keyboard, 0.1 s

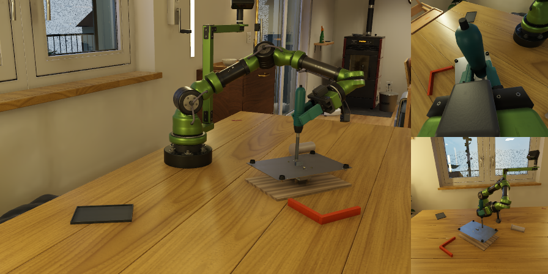R 289 287 1313, -81 49 -32, -37 0 93, 30. Camera 1244, 0 26 97, 100 -1 0

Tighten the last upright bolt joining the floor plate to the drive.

> s1 x30
